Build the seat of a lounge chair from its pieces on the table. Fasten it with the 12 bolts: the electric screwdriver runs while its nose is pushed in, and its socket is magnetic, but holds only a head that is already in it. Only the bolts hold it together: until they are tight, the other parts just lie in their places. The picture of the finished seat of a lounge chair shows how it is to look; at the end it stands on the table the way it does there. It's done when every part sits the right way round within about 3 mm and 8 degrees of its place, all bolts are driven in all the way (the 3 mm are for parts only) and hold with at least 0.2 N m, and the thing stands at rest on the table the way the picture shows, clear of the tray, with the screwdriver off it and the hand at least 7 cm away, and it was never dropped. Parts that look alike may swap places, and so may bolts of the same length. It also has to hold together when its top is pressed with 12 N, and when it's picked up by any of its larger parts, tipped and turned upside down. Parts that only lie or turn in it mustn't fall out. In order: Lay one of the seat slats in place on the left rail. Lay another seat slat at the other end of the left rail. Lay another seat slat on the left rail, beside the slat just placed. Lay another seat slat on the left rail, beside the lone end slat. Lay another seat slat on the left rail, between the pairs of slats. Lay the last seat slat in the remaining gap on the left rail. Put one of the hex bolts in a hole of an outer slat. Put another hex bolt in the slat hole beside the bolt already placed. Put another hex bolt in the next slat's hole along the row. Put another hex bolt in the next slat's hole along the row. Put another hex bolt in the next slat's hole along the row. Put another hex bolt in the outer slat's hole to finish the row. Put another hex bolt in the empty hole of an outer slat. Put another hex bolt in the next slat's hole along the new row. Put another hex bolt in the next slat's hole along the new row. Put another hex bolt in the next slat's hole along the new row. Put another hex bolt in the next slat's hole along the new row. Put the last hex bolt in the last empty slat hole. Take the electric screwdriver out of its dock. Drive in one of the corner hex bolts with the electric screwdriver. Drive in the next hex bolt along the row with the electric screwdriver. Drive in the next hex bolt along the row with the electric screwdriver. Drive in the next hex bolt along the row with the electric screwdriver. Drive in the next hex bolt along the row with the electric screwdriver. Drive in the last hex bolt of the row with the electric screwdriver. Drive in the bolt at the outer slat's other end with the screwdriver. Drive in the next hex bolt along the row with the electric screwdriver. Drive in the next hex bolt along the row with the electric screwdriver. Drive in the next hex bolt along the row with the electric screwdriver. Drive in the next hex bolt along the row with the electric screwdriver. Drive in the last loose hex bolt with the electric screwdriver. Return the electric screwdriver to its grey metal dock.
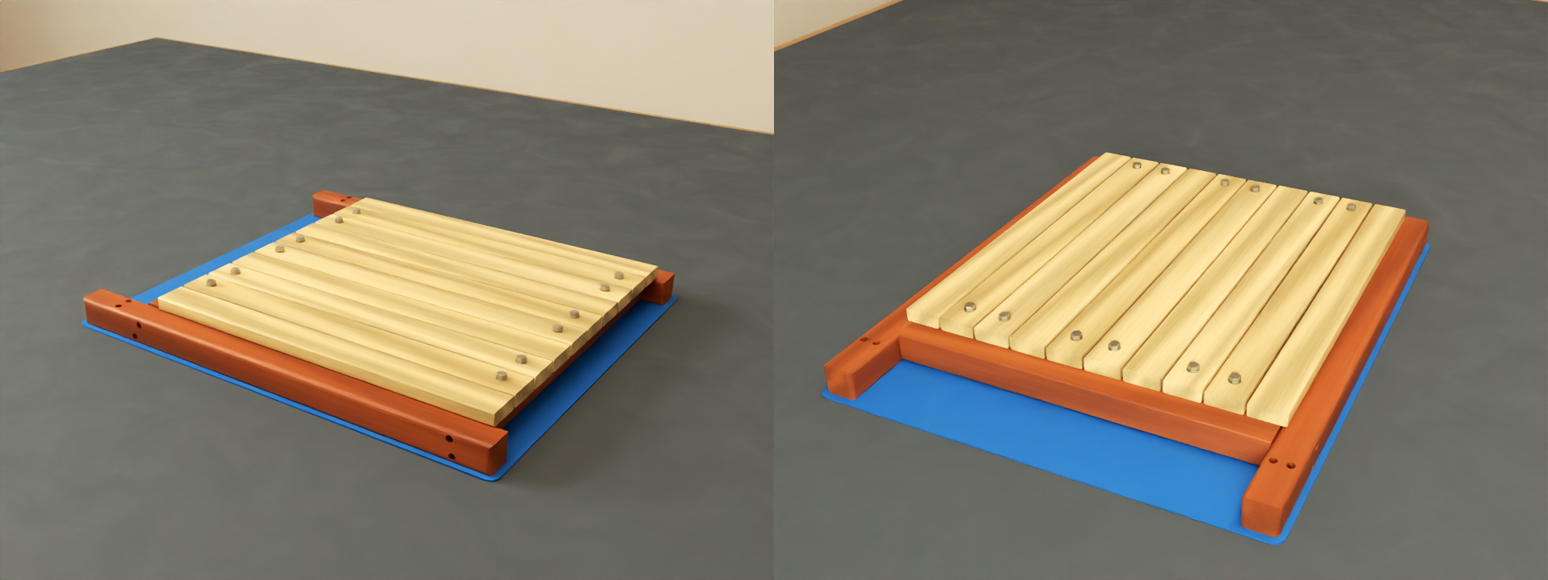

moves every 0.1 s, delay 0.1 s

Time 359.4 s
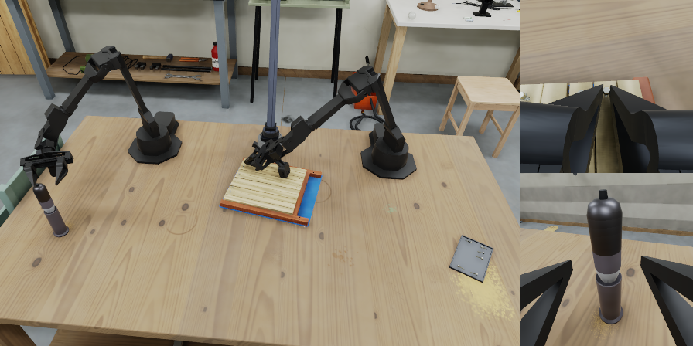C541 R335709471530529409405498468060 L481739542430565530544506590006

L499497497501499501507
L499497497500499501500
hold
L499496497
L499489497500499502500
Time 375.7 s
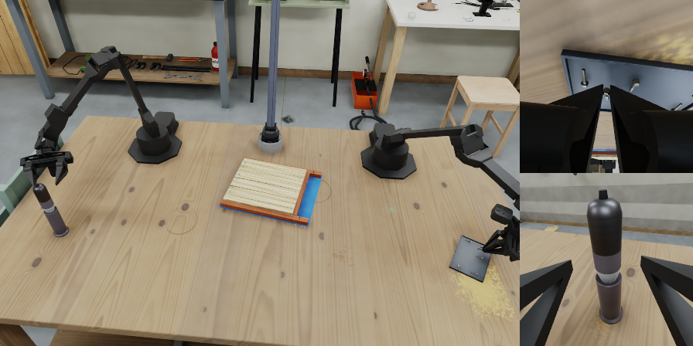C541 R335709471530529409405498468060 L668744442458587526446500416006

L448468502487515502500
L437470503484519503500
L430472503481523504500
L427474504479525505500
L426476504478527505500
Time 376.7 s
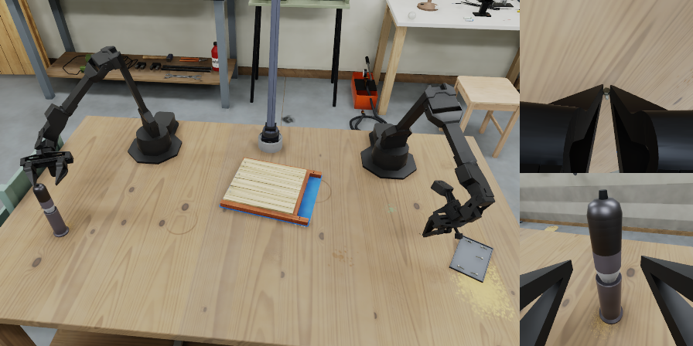C541 R335709471530529409405498468060 L616733448459590514411463475006

L428479515476530507500
L429480517476530507500
L430481520475531507500
L431482522475531507500
L432483525475532508500
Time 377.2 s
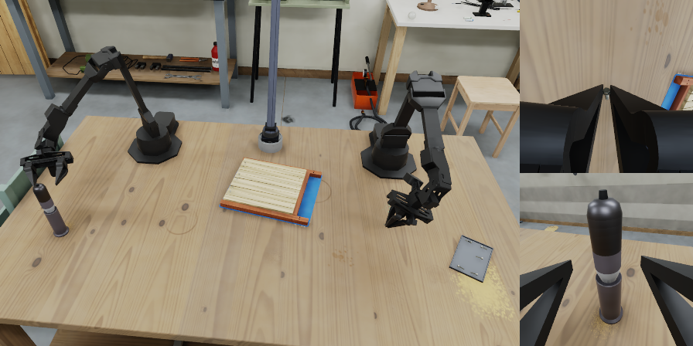C541 R335709471530529409405498468060 L588730455455589506415455527006

L433483528475532508500
L434484531474532508500
L434484534474532508500
L435486537473532508500
L436488540472532508500
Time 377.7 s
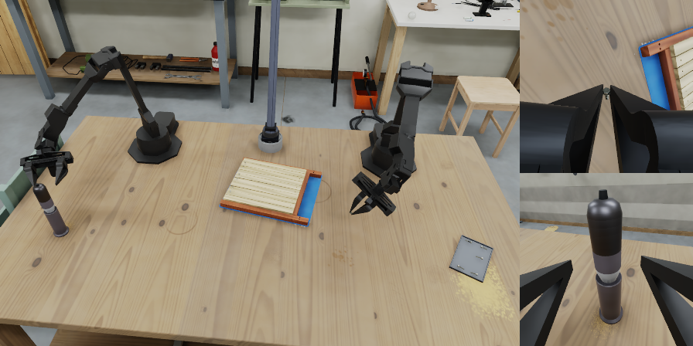C541 R335709471530529409405498468060 L563728467448586500442465574006

L438490542471533508500
L439491543471533507500
L440497540473531506500
L441503535474529505500
L445504524477524505500
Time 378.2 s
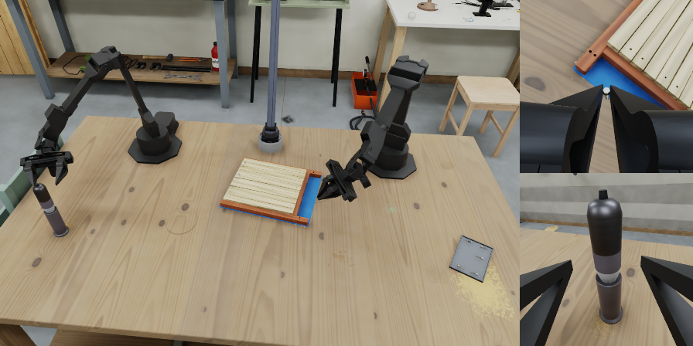C541 R335709471530529409405498468060 L539728483441581495485496599006

L451505514482518504500
L463504505488511503500
L472500498492506503500
L480498495
L486497494
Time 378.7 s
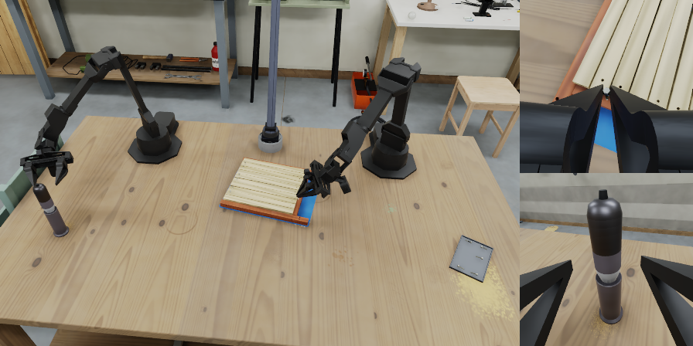C541 R335709471530529409405498468060 L526733488439579493503511599006

L489495495
L490494496
hold
hold
hold
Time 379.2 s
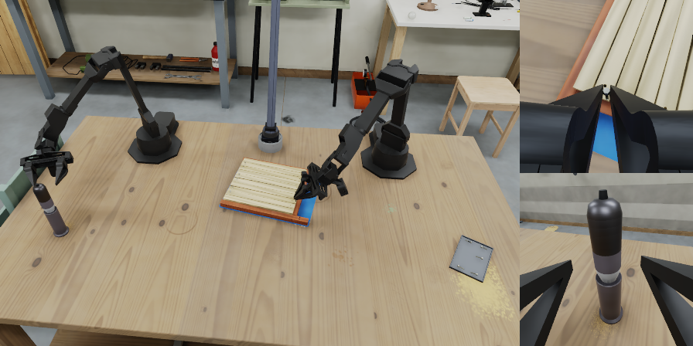C541 R335709471530529409405498468060 L524734487439579493503511599006

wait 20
L492493498
L490495497
L487498497
L485499497
L485499497
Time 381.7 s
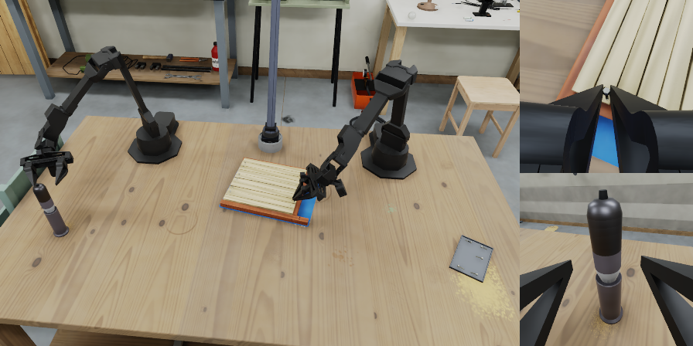C541 R335709471530529409405498468060 L523736487439579493503511599006

L486497497
L488496496
L491495496
L492494497
L493494497
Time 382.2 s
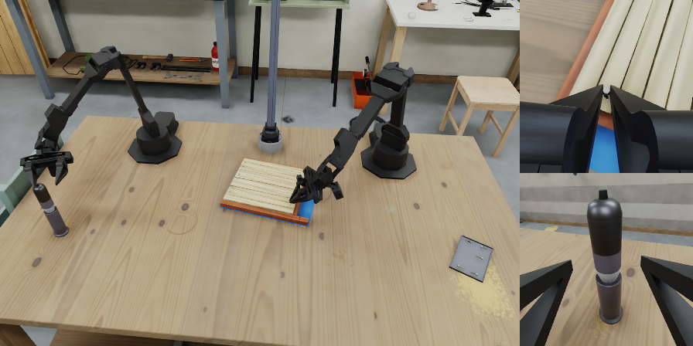C541 R335709471530529409405498468060 L521738486439579493503512599006

hold
L493494497
hold
L493494497
hold
L493494497
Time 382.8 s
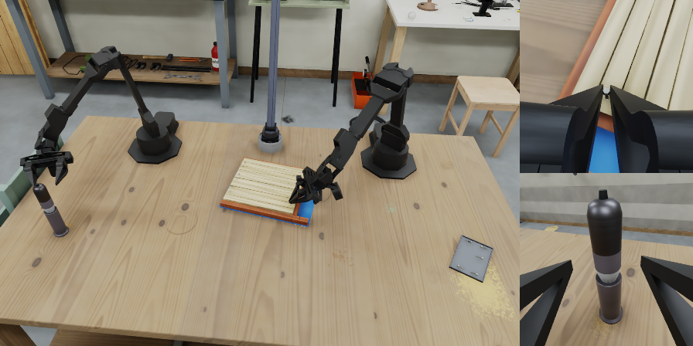C541 R335709471530529409405498468060 L520738486438578492502512599006

hold
L494494498498501501500
L495493498498502501500
L495493498498502501500
L496493498498502501500
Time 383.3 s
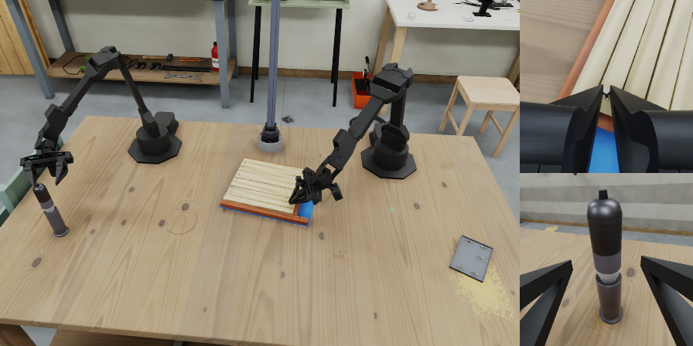C541 R335709471530529409405498468060 L520738486439579493504512599006

L496493498498502501500
hold
hold
hold
hold
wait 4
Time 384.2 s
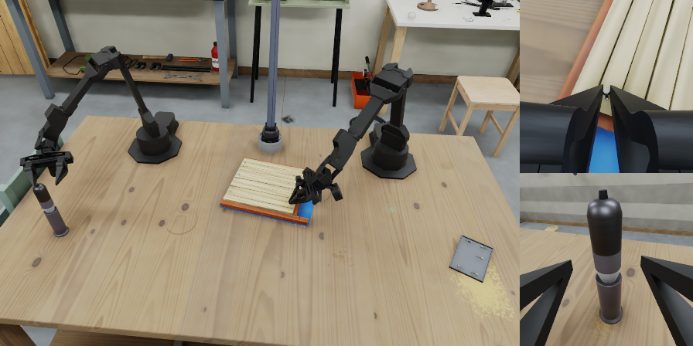C541 R335709471530529409405498468060 L520738486439579493505513599006

hold
hold
hold
hold
hold
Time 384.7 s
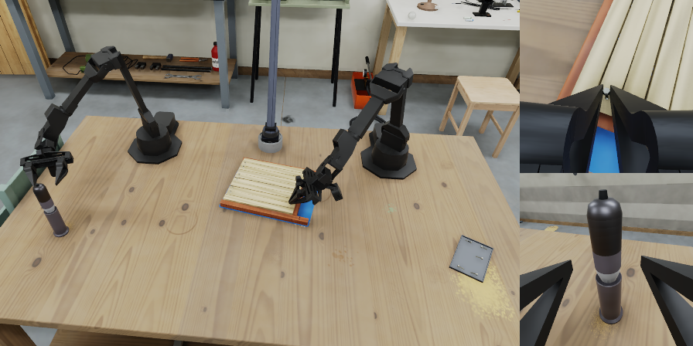C541 R335709471530529409405498468060 L520738486439579493505513599006

hold
hold
hold
hold
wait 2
L497491498499500504500
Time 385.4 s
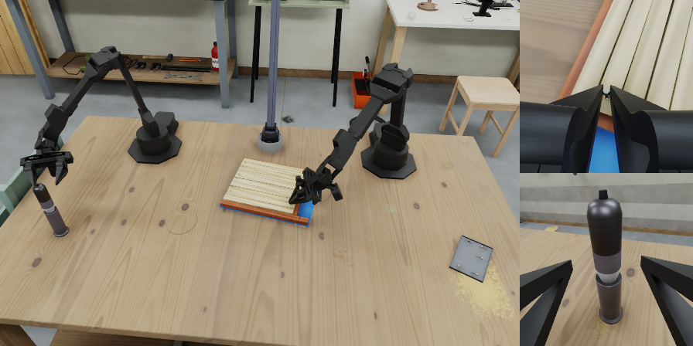C541 R335709471530529409405498468060 L520738486439579493505513599006

L499489498498500507500
L501493500500499510500
L502498502501499512500
L502500502502498514500
L502500501502498514500
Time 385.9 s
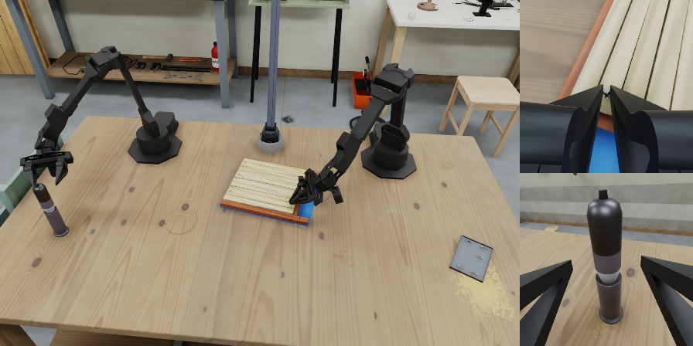C541 R335709471530529409405498468060 L521739487431572493506514599006

L501500500502498511500
L501500499501497508500
L500500499501498504500
L500499499501498502515
L500498499501499501507
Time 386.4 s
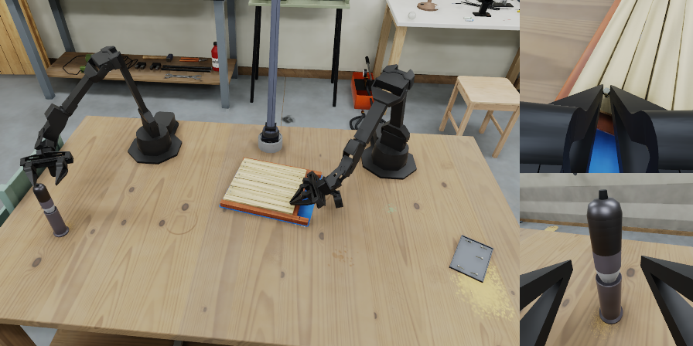C541 R335709471530529409405498468060 L521740487425565493503513599006

hold
L500498499500500501500
hold
L500493498499499502500
L501488497499499502504
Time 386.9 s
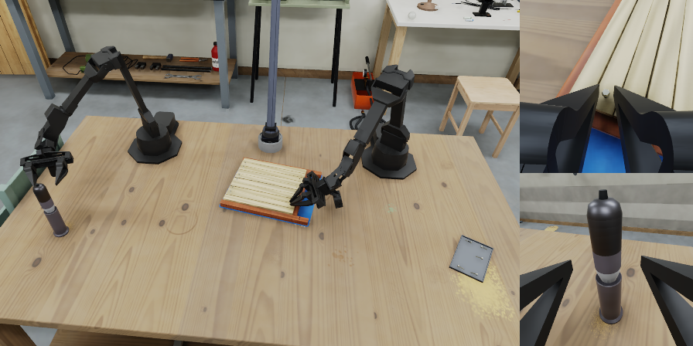C541 R335709471530529409405498468060 L521740487424565493503513599013

L503484497
L507480498498499502500
L507478498
L506478497
L504482497
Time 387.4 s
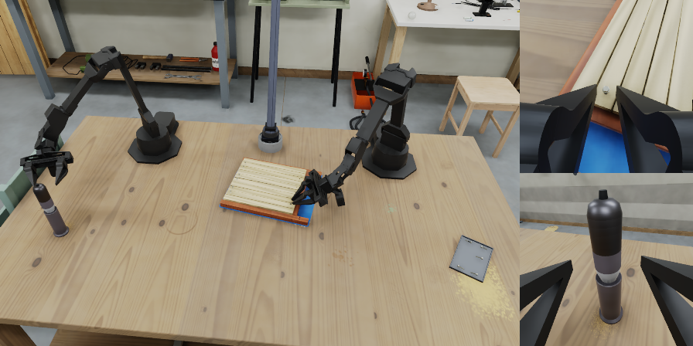C541 R335709471530529409405498468060 L523738487425565493502513599017

hold
hold
L500487497
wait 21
L500486497
L501483498499499503500
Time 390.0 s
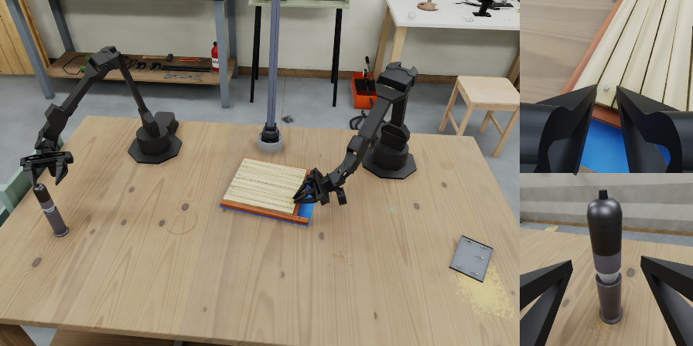C541 R335709471530529409405498468060 L524737487425565493502513599017

L505477497502497503500
L512471495506495504500
L521464486512491505500
L530458475518487507500
L537461464524482505500
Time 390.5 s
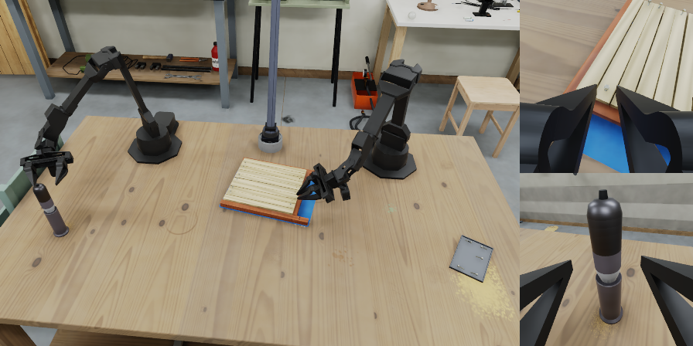C541 R335709471530529409405498468060 L529730486423564496493498600017

L542468455529480503496
L545476450531479500500
L550483449531479498500
L554490450530478495500
L557493452529478493500
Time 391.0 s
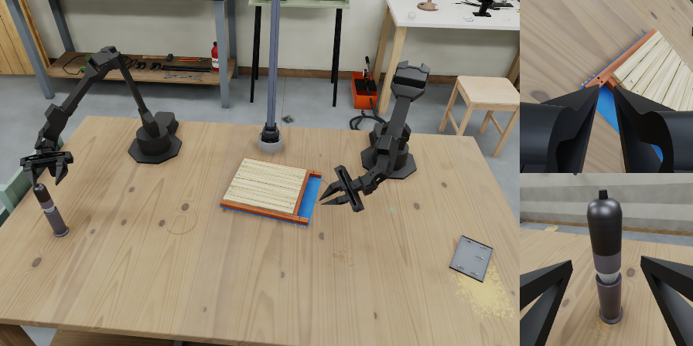C541 R335709471530529409405498468060 L548724469424565502463456582013

L559496454528478492500
L560499456527478491500
L562501459525478490500
L564501461524478490500
L566502465523477489500
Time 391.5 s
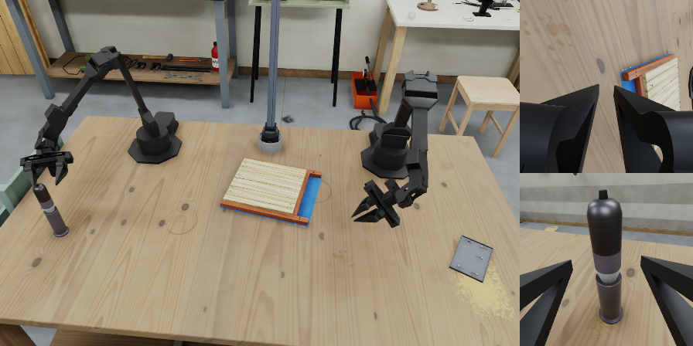C541 R335709471530529409405498468060 L572726454432573507436436543013

L569503468522477489500
L570504472522476488500
L570505474521476488500
L570505477520476488500
L571505479519476488500
